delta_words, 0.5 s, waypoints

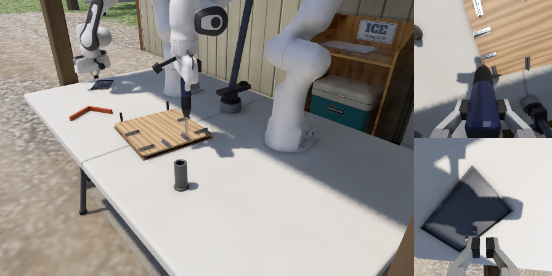R -627 529 1678, 6 100 -6, -66 0 -75, 8. L -73 347 1009, 0 100 1, -30 -1 95, 33. Camera 587, 0 48 88, 100 0 0

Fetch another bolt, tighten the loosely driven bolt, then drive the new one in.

R left 13 down 17 away 32 tipaway 3 ccw 2 tipleft 4 open 10 L up 1 close 33
